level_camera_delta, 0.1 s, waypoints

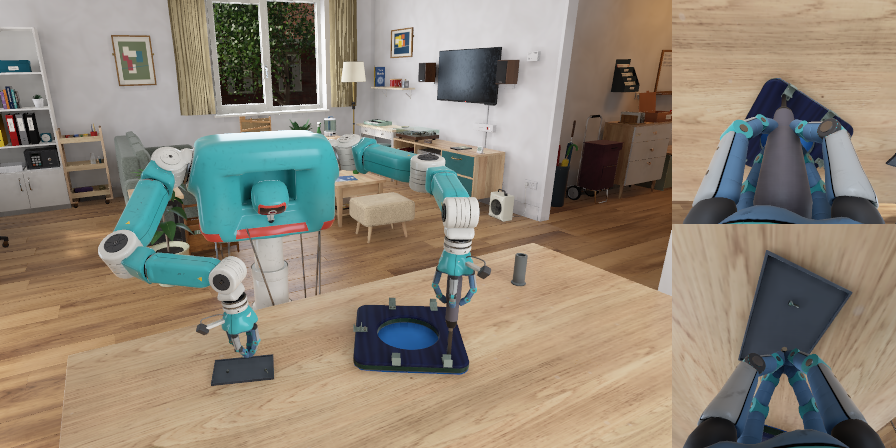R -229 655 972, 12 99 4, 24 -7 97, 0, tips 0 -4 123, 5 0 123, 0 6 124, -6 0 124. L 265 514 962, -1 100 1, -30 1 -95, 22, tips 0 17 122, 18 0 122, 0 -18 122, -17 0 122. Base. Camera 703, -1 32 95, 100 2 0

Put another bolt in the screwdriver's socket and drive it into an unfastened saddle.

R523501505514559492500t500521485i469500473m500468472r532500473 L499505501500500501485t500470478i458497460m500543456r542497460 B500500500
